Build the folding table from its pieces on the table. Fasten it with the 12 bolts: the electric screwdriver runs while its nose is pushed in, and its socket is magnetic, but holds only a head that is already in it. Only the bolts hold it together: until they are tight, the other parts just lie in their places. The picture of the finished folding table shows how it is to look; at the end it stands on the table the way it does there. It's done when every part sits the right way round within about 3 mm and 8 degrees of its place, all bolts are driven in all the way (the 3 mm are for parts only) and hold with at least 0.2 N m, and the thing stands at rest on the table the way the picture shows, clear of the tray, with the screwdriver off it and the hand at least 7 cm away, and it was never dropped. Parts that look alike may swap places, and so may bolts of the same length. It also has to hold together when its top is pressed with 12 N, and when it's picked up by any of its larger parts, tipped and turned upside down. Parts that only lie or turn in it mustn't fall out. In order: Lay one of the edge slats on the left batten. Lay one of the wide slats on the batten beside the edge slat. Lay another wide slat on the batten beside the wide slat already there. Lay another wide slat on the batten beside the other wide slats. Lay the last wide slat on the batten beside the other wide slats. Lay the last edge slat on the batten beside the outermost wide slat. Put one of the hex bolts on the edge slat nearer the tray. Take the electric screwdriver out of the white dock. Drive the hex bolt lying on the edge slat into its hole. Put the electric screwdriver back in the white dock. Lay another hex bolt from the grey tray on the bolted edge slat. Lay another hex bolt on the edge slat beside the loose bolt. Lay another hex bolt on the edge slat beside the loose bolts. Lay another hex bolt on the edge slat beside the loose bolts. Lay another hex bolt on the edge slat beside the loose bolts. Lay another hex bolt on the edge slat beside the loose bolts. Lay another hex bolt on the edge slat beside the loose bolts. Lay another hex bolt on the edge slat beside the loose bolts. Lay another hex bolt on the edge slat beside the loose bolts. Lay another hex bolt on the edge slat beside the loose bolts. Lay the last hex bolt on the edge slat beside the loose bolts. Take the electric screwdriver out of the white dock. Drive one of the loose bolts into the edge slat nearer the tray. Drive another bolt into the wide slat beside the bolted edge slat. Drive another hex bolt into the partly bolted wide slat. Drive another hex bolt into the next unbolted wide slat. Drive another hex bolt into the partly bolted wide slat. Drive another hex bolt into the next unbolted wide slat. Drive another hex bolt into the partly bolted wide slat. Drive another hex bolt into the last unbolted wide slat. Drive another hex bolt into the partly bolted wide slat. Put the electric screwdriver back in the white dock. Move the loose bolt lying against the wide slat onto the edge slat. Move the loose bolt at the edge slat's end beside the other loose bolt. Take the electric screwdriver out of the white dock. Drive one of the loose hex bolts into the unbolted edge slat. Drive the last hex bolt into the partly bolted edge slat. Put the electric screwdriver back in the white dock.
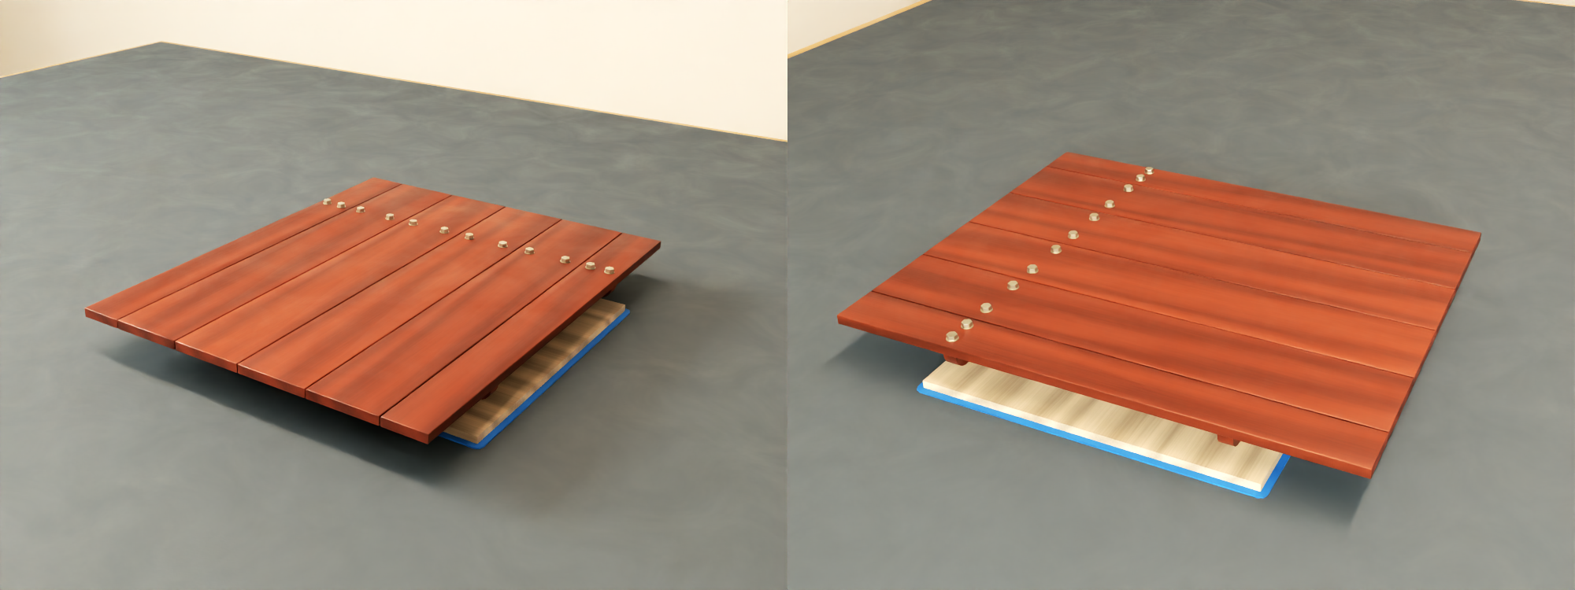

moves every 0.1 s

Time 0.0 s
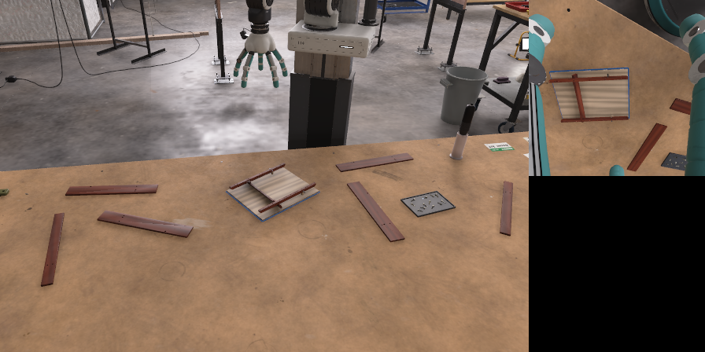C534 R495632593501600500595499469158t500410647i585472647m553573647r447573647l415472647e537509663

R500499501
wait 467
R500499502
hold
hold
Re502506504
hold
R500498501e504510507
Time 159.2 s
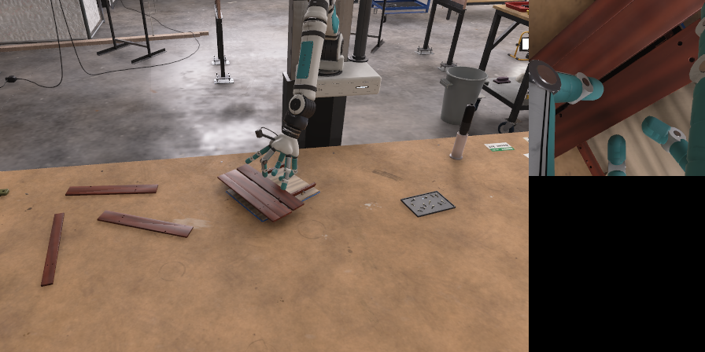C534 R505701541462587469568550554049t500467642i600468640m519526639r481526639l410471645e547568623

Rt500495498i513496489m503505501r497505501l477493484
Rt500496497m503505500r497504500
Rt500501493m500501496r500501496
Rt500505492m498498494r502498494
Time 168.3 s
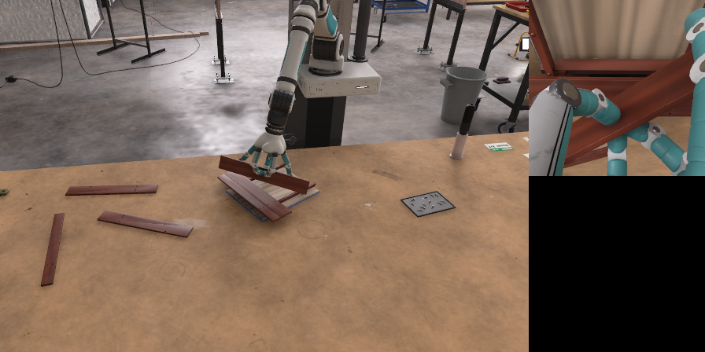C534 R497696535475595479473472408004t500491633i589471645m506508633r494508633l403468642e540571621

R500503501487527501500
R500503502486525500500
R500503501486523500500
R500503501487522500500
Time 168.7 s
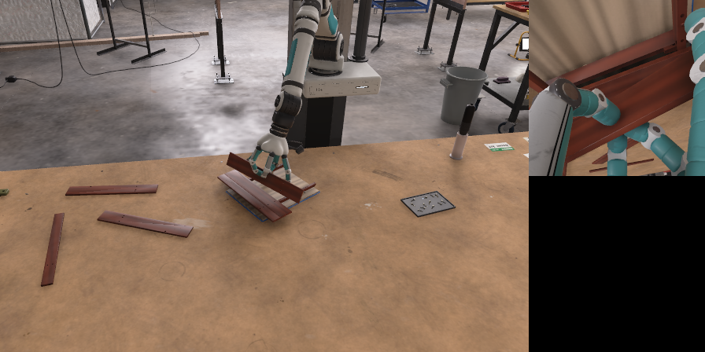C534 R497697535466590472443456430004t500491633i589471645m506508633r494508633l403468642e542570622

R500504501489518500500
R500506501491514499500
R500508500494508499500
R499509501498504500500r501493496
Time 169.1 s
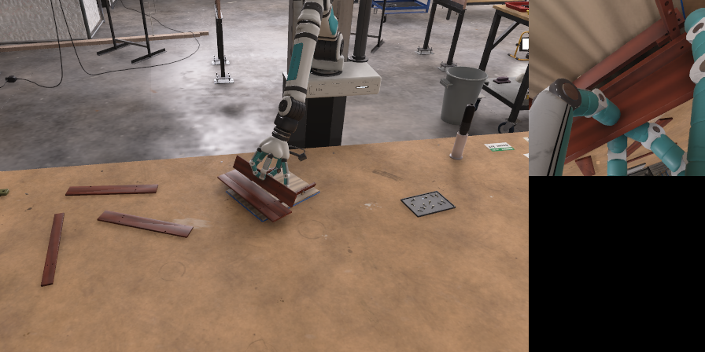C534 R497701535462587468432450446004t500491633i589471645m506508633r494508633l403468642e543571621

R500509501m499495496
R500509501
hold
R500501501r501494496
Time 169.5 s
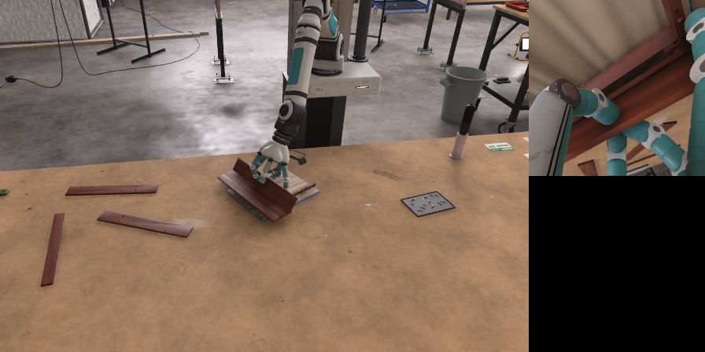C534 R497704535461587469432450446003t500491633i589471645m507508632r494508633l403468642e542573619

Rm496496497r504495496
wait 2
Rm497497497r503495496
Rt500503498m499498498r501498498l499500499
Rt500499500m501500500r499500500l499500500
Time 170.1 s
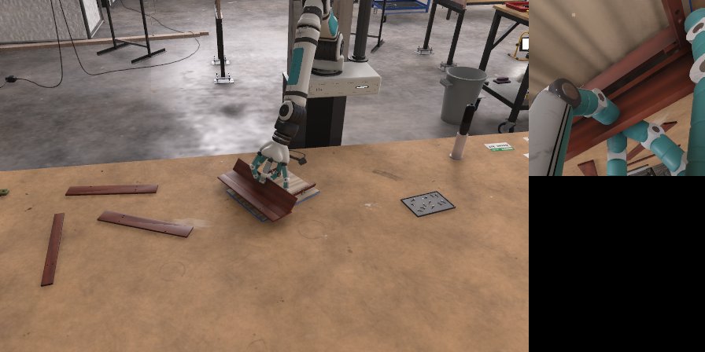C534 R497704535461587469432450446003t500490633i589471645m506508632r495508633l404469642e542573619

Rm501501500l499500500
Rt500499500r499501500
Rt500499500m501502500r499502500
Rt500498500i502500499m501502500r499503500l499499499
